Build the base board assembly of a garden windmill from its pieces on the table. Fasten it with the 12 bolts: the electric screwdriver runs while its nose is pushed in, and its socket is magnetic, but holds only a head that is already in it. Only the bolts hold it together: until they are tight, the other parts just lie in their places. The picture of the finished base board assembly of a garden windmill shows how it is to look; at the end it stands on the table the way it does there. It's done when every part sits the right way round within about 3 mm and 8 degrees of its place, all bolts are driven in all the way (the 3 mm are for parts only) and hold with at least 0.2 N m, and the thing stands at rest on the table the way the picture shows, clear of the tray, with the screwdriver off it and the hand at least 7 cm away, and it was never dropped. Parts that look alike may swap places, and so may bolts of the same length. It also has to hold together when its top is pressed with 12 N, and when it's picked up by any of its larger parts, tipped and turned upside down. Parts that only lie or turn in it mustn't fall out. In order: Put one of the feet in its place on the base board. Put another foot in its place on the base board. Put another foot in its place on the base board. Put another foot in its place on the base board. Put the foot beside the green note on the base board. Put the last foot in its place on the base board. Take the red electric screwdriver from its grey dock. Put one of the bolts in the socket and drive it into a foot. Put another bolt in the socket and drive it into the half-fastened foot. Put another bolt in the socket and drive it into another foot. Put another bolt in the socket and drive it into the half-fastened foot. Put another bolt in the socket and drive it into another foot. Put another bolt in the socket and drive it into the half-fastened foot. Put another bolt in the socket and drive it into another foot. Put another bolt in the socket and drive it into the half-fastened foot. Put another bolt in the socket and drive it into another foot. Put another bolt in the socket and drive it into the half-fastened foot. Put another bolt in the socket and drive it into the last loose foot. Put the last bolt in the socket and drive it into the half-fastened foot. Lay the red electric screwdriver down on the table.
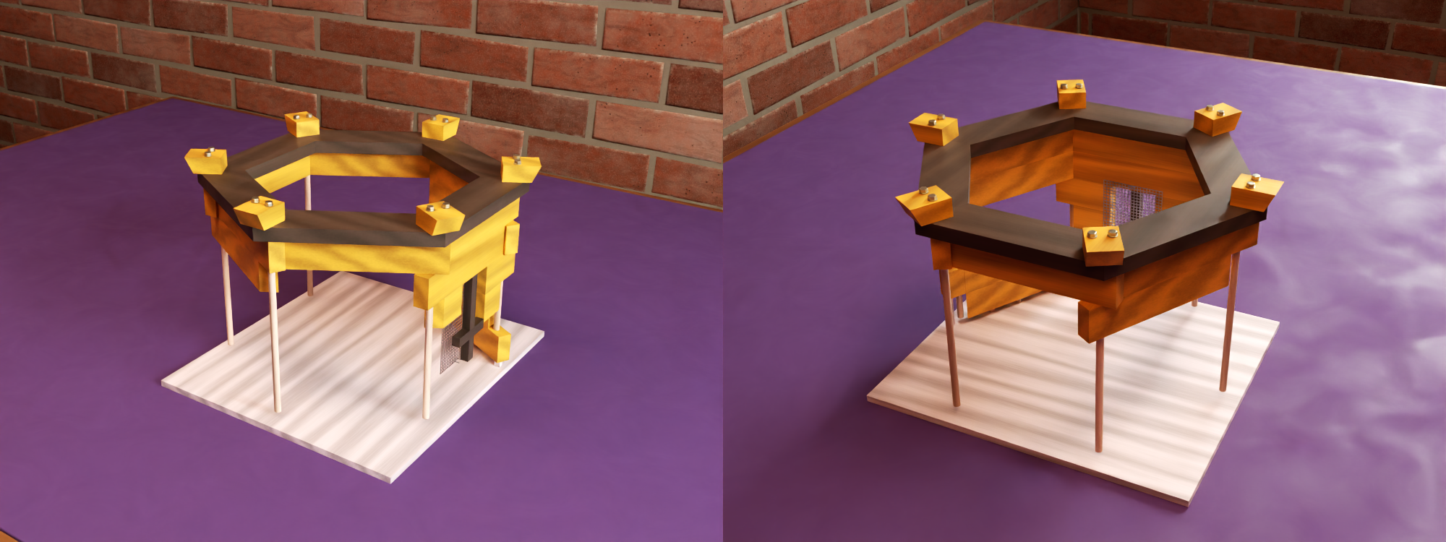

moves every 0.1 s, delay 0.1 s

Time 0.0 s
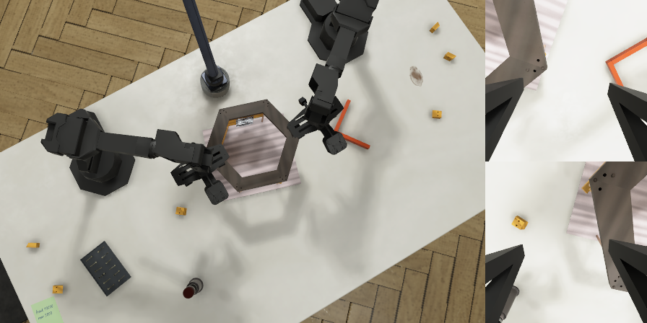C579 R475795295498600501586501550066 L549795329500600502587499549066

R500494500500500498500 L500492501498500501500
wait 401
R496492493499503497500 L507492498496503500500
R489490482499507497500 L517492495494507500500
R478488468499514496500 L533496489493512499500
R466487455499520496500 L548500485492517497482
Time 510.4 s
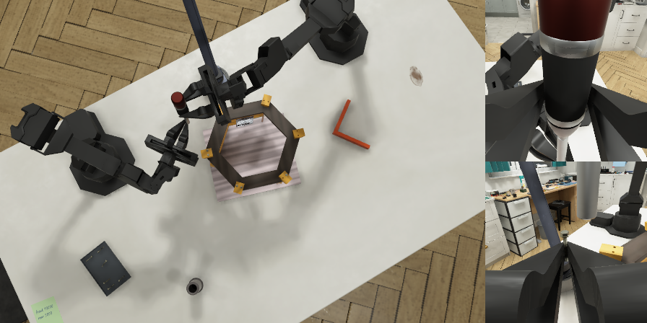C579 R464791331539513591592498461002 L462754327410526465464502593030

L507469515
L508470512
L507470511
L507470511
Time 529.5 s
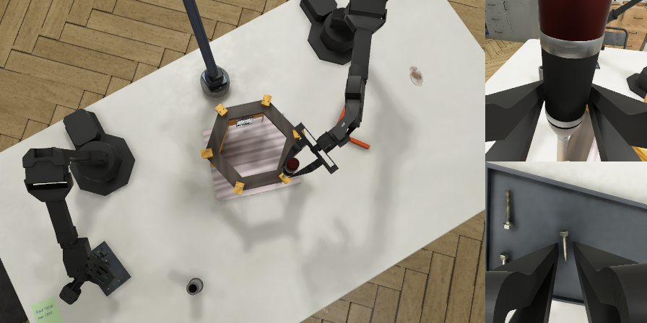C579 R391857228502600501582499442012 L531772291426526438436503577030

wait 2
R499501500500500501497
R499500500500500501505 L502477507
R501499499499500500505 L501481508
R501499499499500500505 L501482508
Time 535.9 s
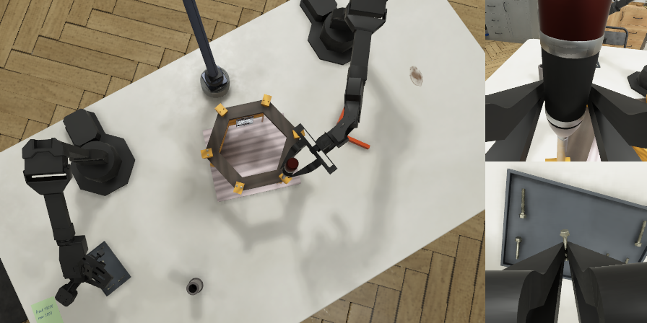C579 R391848228501600501582500443002 L531775291426525438436503577030

R529468509501501492500 L502482505497499501500
R541472519504501489500 L501487503498499501500
R550476526506501487500 L502492503499499501500
R554478530507501486500 L502497502499500500500
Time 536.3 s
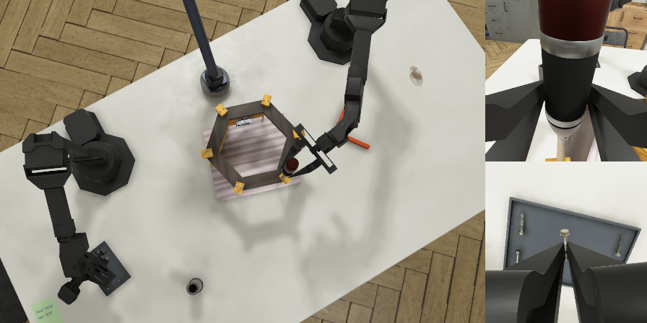C579 R398843232507600505582497442002 L531775291426525438436503577030

R555480535508500486500 L502501502500500500500
R554481538509500486500 L501503502501500499500
R551481540509500486500 L501505501
R548482541510500486500 L502506501
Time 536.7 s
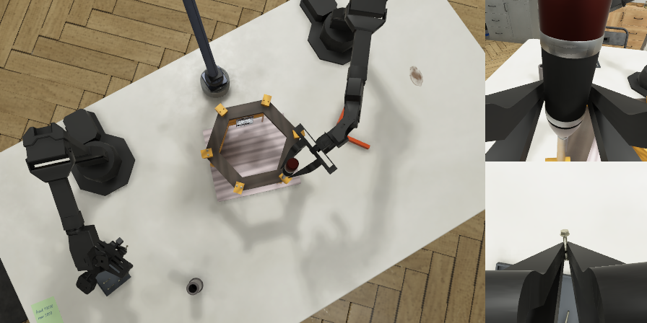C579 R415838242522596515580491441002 L531776291426525438436503577030

R546481542511499486500 L502507501
R544479543512499486500
R542478545512499486500 L502507500
R540477546513498486500 L502507500502500499500
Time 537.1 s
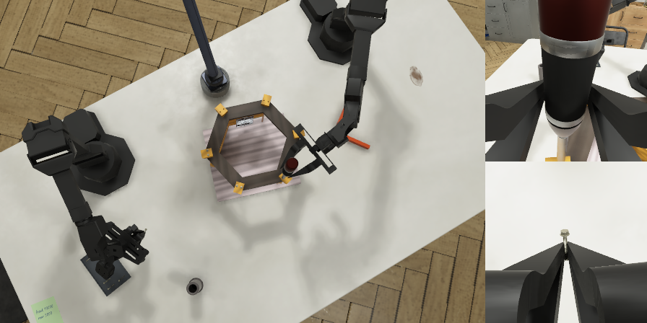C579 R430834255535589528579487440002 L531776291426525438436504577030

R539477547513498487500
R538476549514497487500
R537473551515497487500
R535471552515497487500
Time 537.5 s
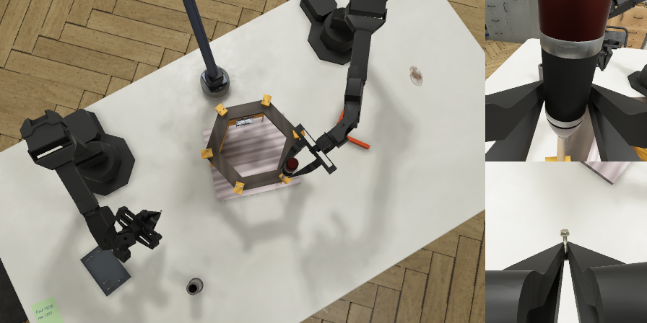C579 R442828269546579541578486439002 L531777291426525438436504577030

R532469553516497488500
R529468554516496488500
R525465553517495488500
R520463553518495488500
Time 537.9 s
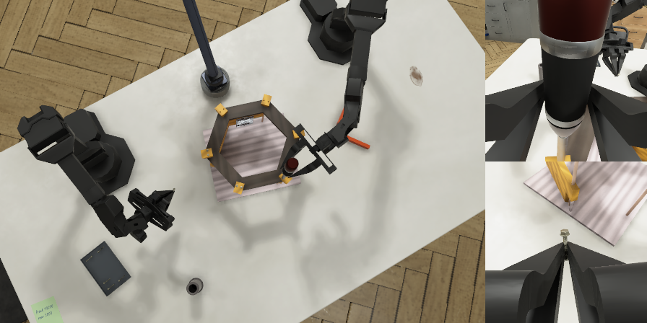C579 R453820285553564556579488440002 L531777291426526438436504577030

R517460553519495489500
R514459554519494489500 L501506500
R512459554519494490500
R509459554519493490500 L501507500
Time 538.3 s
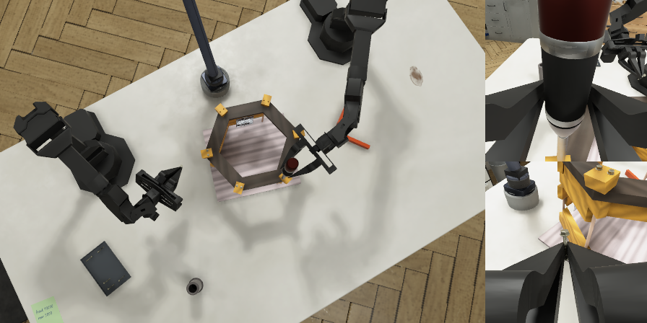C579 R459810302555545570581491442002 L531777291426526438436504577030

R506459553519493491500
R504460552519493491500 L501507501
R504464548516494493500
R505469542512496494500
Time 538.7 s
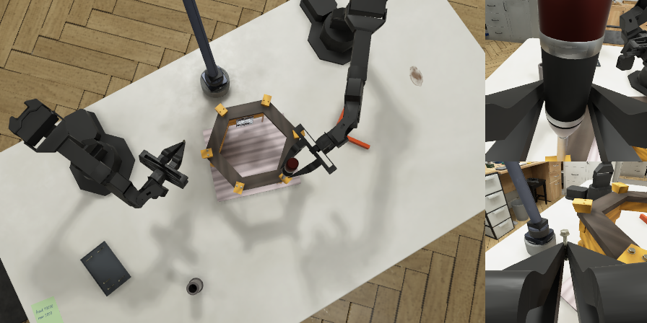C579 R462798318552524582585496447002 L531777291426526438436504577030

R507474532507498495500 L501506500
R507479522
R505485512
R504488506
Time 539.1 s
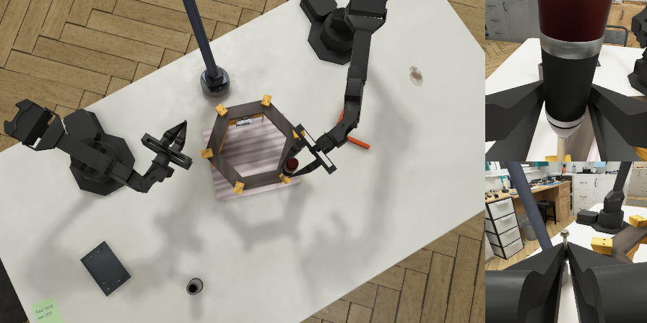C579 R464791330550513586587498450002 L531777291426526438437504577030

L501506500
hold
hold
R501490500
